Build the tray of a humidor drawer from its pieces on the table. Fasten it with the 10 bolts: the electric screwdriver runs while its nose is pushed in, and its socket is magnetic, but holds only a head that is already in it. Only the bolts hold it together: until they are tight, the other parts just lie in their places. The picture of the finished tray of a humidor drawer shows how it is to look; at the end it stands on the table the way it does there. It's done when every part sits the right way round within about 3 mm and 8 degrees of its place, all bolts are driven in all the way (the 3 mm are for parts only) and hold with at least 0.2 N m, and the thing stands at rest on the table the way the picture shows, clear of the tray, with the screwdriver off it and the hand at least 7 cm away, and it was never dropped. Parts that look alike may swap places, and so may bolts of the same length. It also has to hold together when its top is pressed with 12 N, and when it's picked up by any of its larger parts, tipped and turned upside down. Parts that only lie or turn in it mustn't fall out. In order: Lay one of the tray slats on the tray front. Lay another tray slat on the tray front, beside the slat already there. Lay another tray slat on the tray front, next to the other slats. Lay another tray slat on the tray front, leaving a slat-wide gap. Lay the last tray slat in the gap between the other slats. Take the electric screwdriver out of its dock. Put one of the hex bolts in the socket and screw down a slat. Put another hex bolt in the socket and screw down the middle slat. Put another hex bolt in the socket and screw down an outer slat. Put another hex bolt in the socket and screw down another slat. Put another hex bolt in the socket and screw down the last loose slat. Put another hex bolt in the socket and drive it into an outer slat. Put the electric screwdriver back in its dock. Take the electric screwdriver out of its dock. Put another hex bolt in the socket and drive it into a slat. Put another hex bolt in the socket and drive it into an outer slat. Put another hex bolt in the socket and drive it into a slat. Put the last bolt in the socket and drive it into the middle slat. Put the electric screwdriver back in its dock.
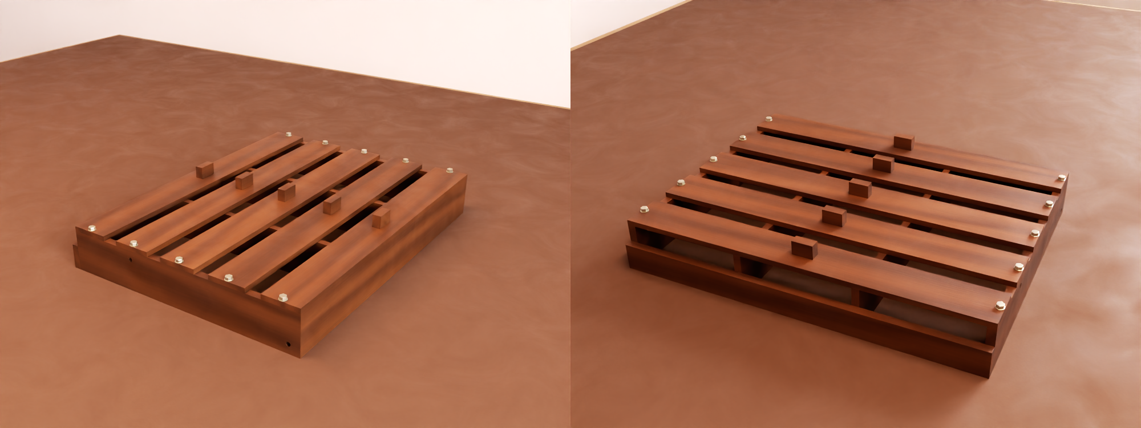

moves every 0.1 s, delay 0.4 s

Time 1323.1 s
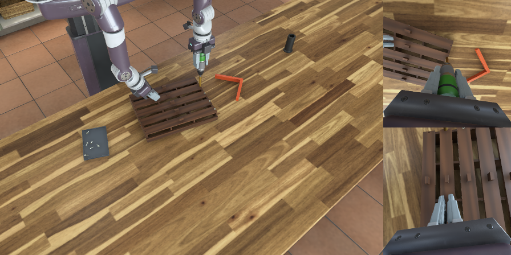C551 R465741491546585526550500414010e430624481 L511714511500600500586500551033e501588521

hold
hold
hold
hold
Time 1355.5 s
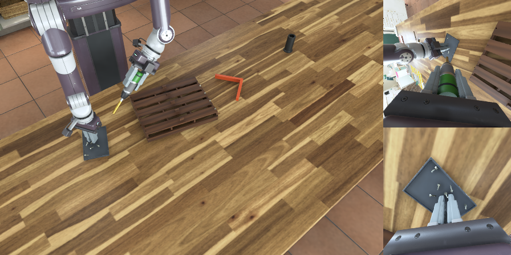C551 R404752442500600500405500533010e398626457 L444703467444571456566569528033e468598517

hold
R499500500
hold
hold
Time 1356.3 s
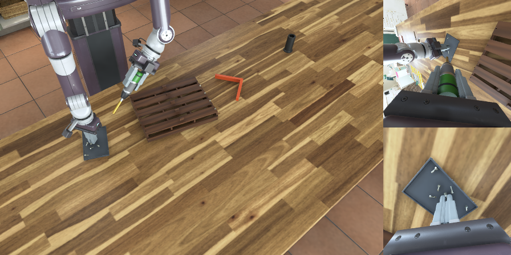C551 R404753442501600500405501533003e397627457 L444703467444571456566569528033e468598517

hold
hold
R500499501500500500495
hold
hold
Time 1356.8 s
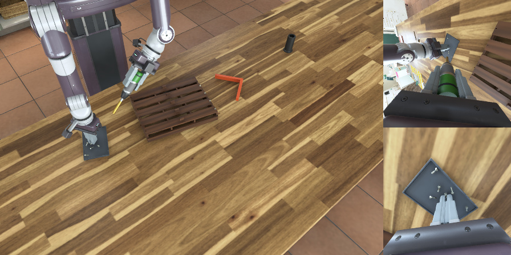C551 R404753441501600500405501533003e397628457 L444703467444571456566569528033e468598517

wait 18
R499496502 L496499499
R499491502 L489500495
R500485501500502500500 L482502491
R501478500500505500500 L477504487
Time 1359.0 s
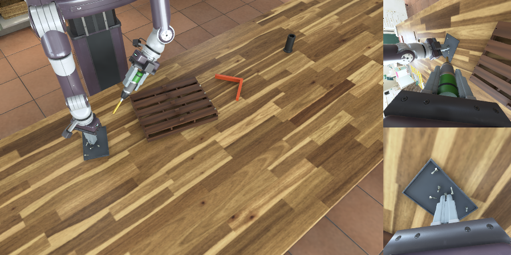C551 R404753441501600500405501533002e397628457 L444703467444571456566569528033e468598517

R502478500501515498500 L480505489
R502484501503528495500 L488505494
R503490502505539494500 L494503498499501501500
R504493502506545494500
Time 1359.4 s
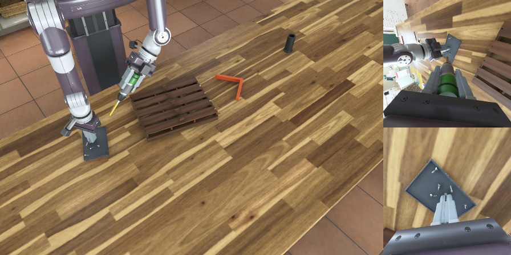C551 R404749441501600500406501534002e397624456 L440704464444571456566569528033e465600516

R504495502508548494500 L500498501500500500500
R504496502509549494500 L501498501
R504496501511548494500
R504496502512549495500
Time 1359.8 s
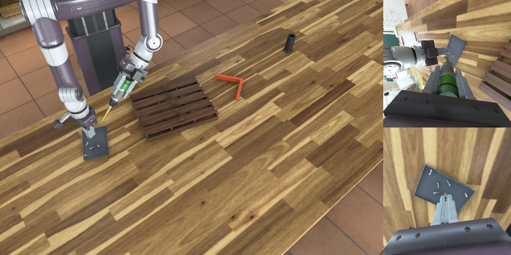C551 R405743441506600502425503566002e394618458 L433707460444570456566570527033e461603513

R504495502514548496500
R504494502515547496500
R504495503517546496500
R504495503518547497500
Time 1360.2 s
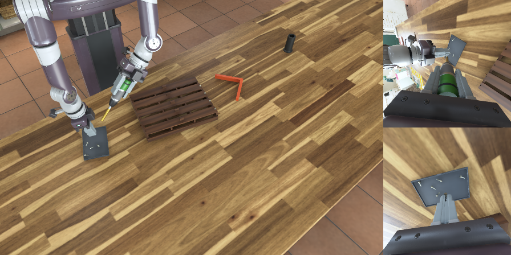C551 R407741442518598507489495599002e390618457 L433707460444571457566570527033e461603513

R505495503520546498500
R504495503521545498500
R504495502522544498500
R505495502523543499500
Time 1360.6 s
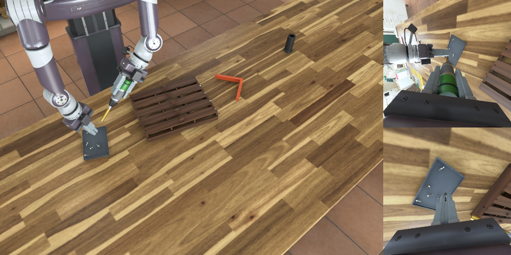C551 R408739442530595511556473578002e386618454 L433707460444571457566570527033e461603513

R505495503525543500500
R504495502527542500500
R504495502527541500500
R504495502527538501500
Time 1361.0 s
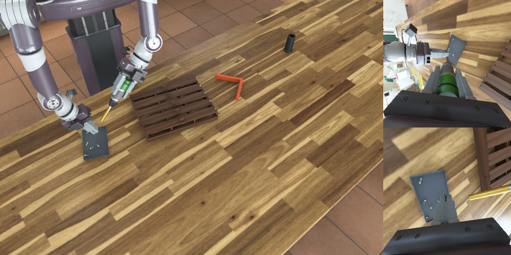C551 R410737443542590516589456514002e383618450 L433707460444571457566570527033e461603513

R503495502523530501500
R502496501516521501500
R501497501509512500500
R500498501
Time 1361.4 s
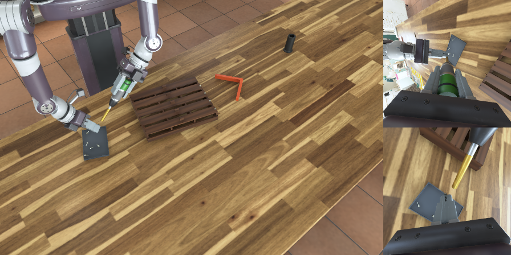C551 R412736443552583520575466443002e379620447 L433707460444571457566570527033e461603513

R500499502500501500500
hold
hold
hold
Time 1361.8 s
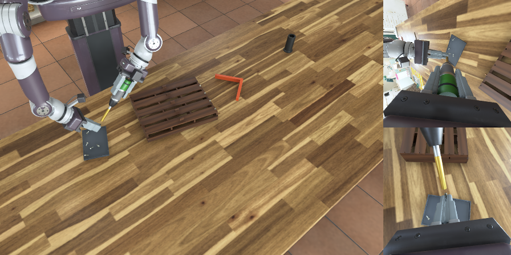C551 R413734443558578522551486415002e377622445 L433707460444571457566570527033e461603513

hold
hold
R500499501
hold
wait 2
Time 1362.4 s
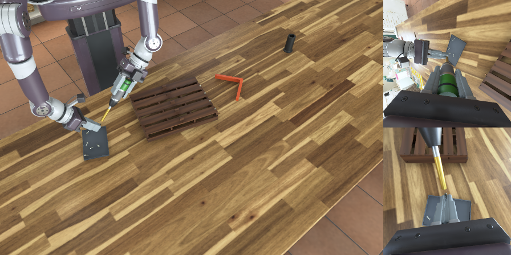C551 R413734443559578522550486415002e377622445 L433707460444571457566570527033e461603513

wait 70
L500499501
L499501501
L498502500
L497503499
R500498501 L497503499
L498502499
L499500498
L498500499
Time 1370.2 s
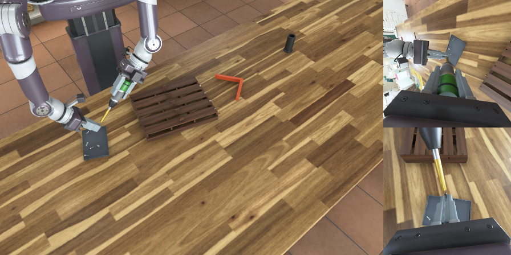C551 R413734443559578522550486415002e377622445 L433708460444571457566570527033e461604513

L497501500
L496503500
L496503500
hold
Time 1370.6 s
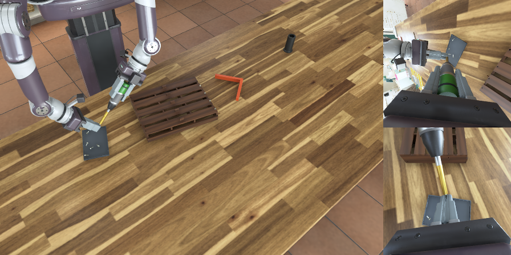C551 R412734443559578522550486415002e377621445 L432710459444571457566569528033e460606512

R502497503501500499500
hold
L499499501
L500498502
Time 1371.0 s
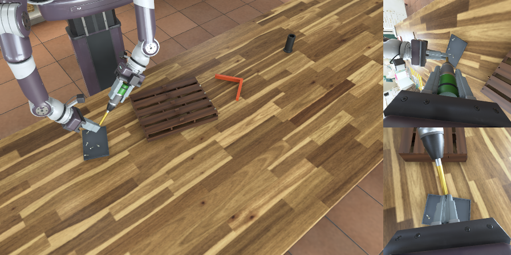C551 R412735443558579521550486415002e377621445 L431711458444571456567569528033e459607512

L500497502
R502498502 L501497502
hold
L500498502
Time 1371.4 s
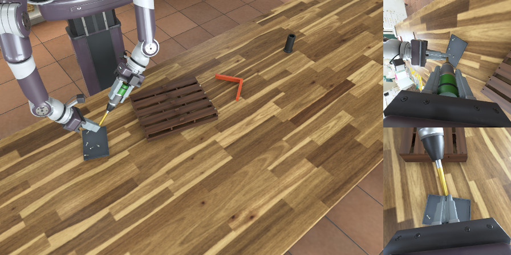C551 R412735443558579521550486415002e377621445 L431711458444571456566569528033e459607512

hold
L500498502
hold
hold
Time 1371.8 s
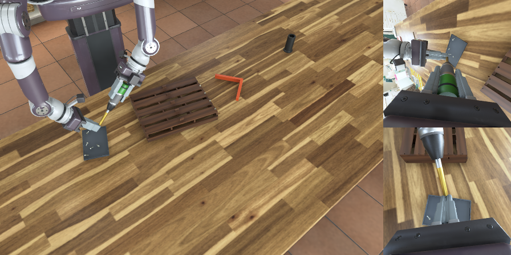C551 R412734443558578522550486415001e377621445 L431710458444571457567569528033e460606512

hold
hold
hold
hold
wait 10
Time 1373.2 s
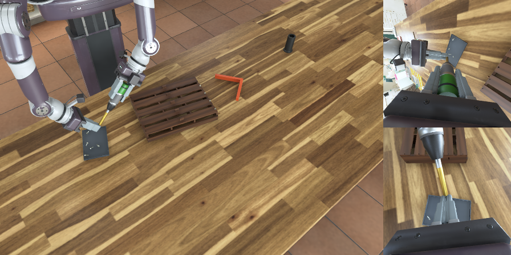C551 R412734443559578522550486415001e377621445 L431710458445571457567569528033e460606512

hold
hold
hold
hold
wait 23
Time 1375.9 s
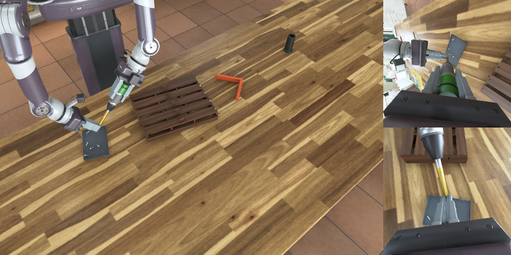C551 R412734443559578522550486415001e377621445 L431710458445571456567569528033e460606512

hold
hold
hold
hold
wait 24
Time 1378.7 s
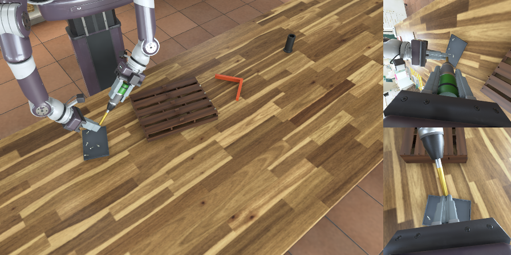C551 R412734443559578522550486415001e377621445 L431710458445571456567569528033e460606512

hold
hold
hold
hold
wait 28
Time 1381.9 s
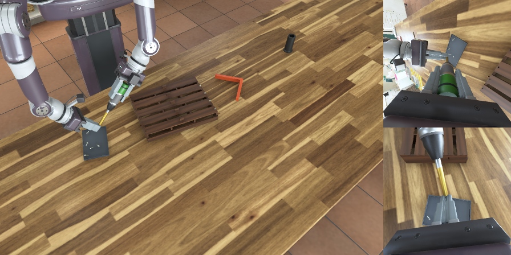C551 R412734443559578522550486415001e377621445 L431710458445571456567569528033e460606512

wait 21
R501500502500500500514
R501500502500500500508
hold
R499498501 L502497502
R497496500 L504495504
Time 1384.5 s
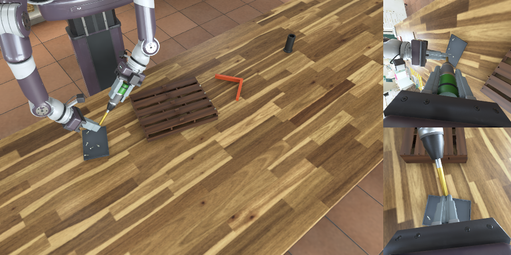C551 R412734443559578522550486415001e377621445 L431710458445571456567569528033e460606512

R499495503 L508493507501500500500
R503495507500500501500 L513490511502500499500
R512497516500500502500 L521490515504501498500
R521499527501500502500 L528492519506501496500
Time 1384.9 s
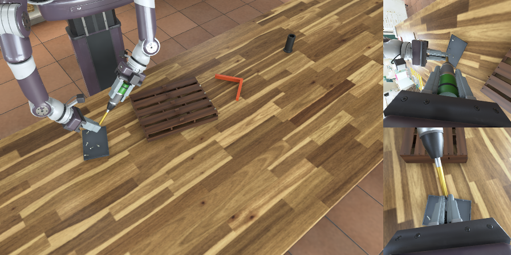C551 R412734443559578522550486415008e377622445 L431710459444571457566570527033e460606512

R527499533501500502500 L532493521508501495500
R529497536501500503500e534494509 L532494523509501495500
R529498536501500503500 L531494522510501495500
R530501537501500502500 L531494520510501495500
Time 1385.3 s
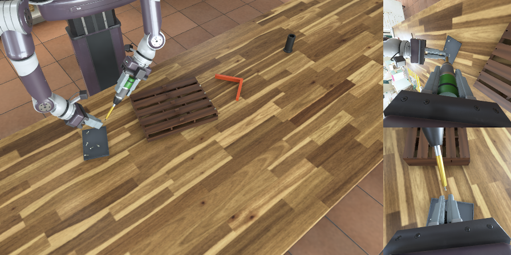C551 R415733448557579522551488415008e379619446 L438706464445574461568567530033e463601514

R530502538501500502500 L531496520509501495500
R530500537501501502500 L532497522509501494500
R530500537501501502500 L532497523510501494500
R530501537501500502500 L531496523510501494500
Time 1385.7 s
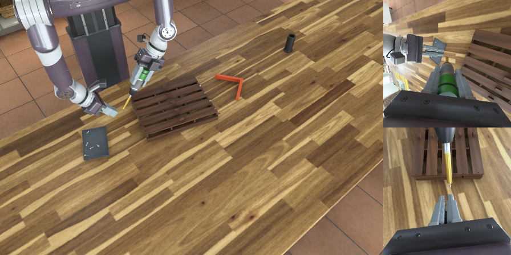C551 R428733463553581524551491414008e393617451 L452704473450582472573557538033e471593514

R529502536502500502500 L530496522509501494500
R529501535502500502500 L531497521508501494500
R529500536501500502500 L530496522507500493500
R529500536501500502500 L527495524505500492500
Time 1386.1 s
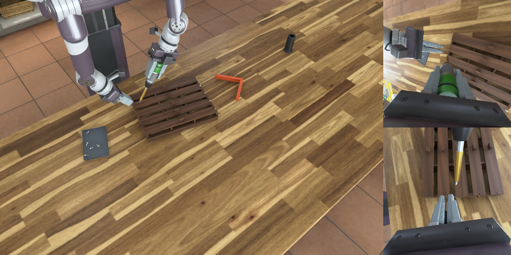C551 R441734479550583525551495414008e410617461 L465703482457589485578545544033e478588515

R524504532 L526496527503500491500
R518509525501500501500 L526496529502499490500
R510511514 L526498529502499490500
R504512505 L526499529501499490500
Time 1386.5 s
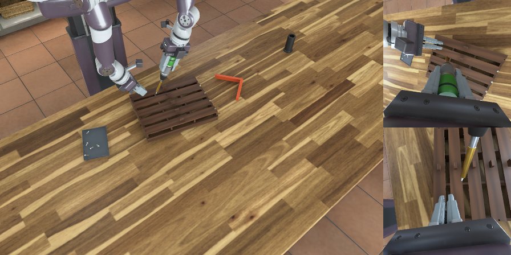C551 R453735494547584526551498414008e425617476 L478702492465594496582533548033e484584516

R501509501 L525499529501500490500
R499506501 L524499530502500490500
R499504501 L523499529501499490500
R499503501 L522500528501499490500
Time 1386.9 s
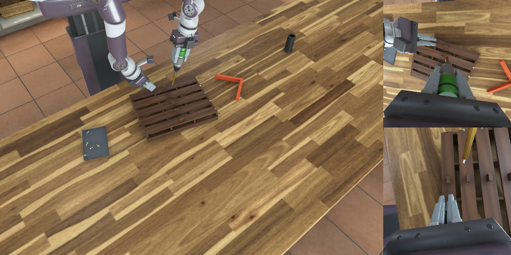C551 R460739503545585527551500414008e432620488 L490701504478598498585520549033e487579522

L519503522501500492500e510501508
L514506515501500494500
L508506508
L502505503
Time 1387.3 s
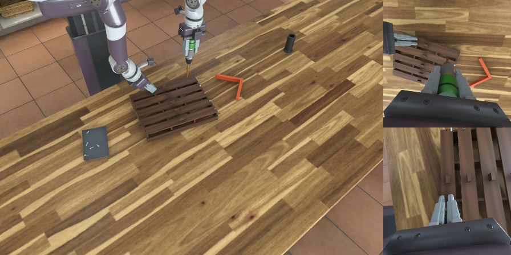C551 R460741503546585527551500414008e432623488 L501701517493600499586507550033e492576529

L500503500
hold
hold
hold
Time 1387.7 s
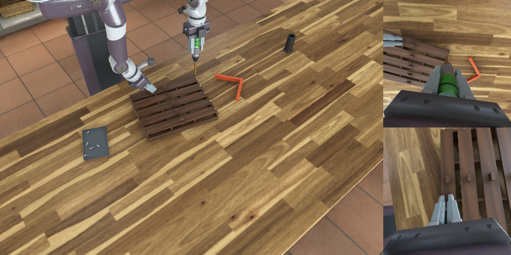C551 R460741503546585527551500414008e432623488 L506704523499600500586500550033e496578531

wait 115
L500500500
L500502500
L501504500
L501506501
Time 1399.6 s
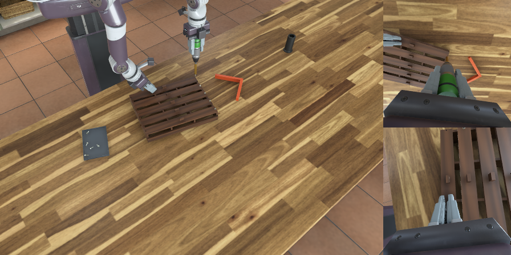C551 R460741503546585527551500414008e432623488 L506705523500600500586500550033e496579530

L500505501
L499503501
L498501500e497504502
L498500500
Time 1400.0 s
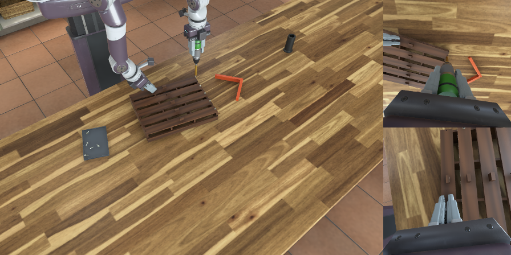C551 R460741503546585527551500414008e432623488 L507706522500600500586500550033e497580530

hold
hold
hold
hold
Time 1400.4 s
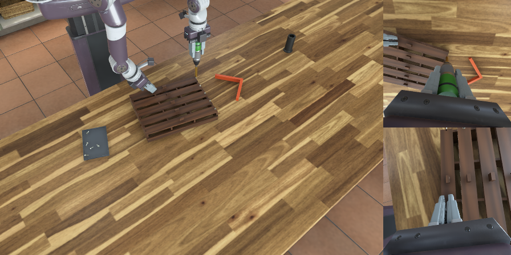C551 R460741503546585527551500414008e432623488 L507709523500600500586500550033e497583530

hold
hold
hold
hold
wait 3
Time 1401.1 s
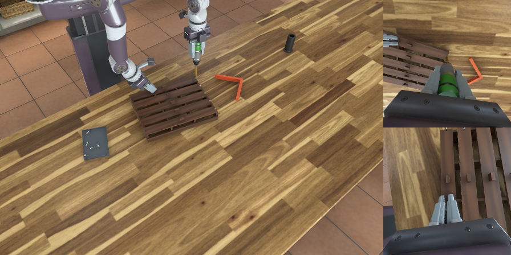C551 R460741503546585527551500414008e432623488 L507709523500600500586500550033e497583530

hold
hold
hold
hold
hold
hold
hold
hold
hold
hold
hold
hold
hold
hold
L499499501
L499500501
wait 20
L498499500
hold
hold
L499498500
hold
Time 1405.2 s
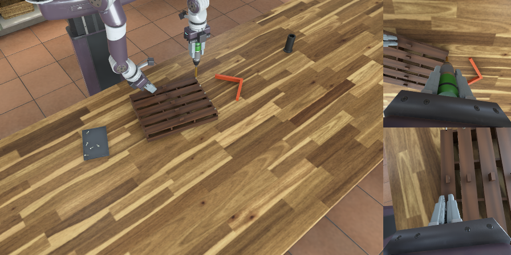C551 R460741503546585527551500414008e432623488 L507709523500600500586500550033e497583530

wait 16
L498500500
L498501500
L499502500e497504502
L499501500
L499500500
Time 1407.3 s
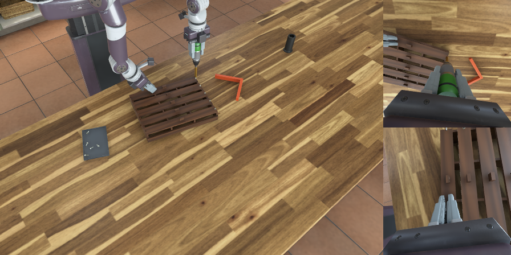C551 R460741503546585527551500414008e432623488 L507709523500600500586500550033e497583530

L499500499
hold
L499499500
L499499500
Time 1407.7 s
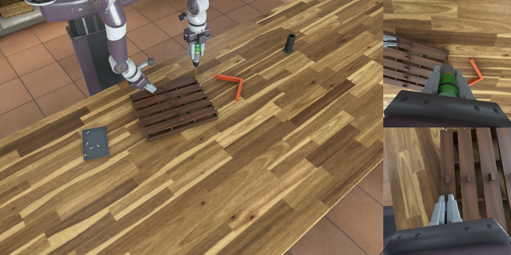C551 R460741503546585527551500414008e432623488 L506711523500600500586500550033e496585530

hold
hold
hold
hold
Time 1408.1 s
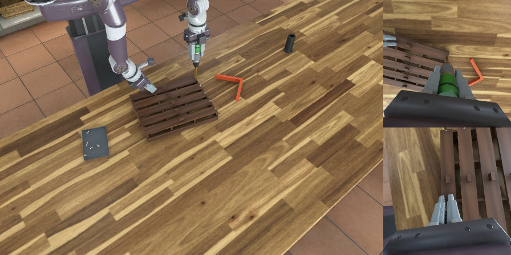C551 R460741503546585527551500414008e432623488 L506711523500600501586500550033e497585530

hold
hold
hold
hold
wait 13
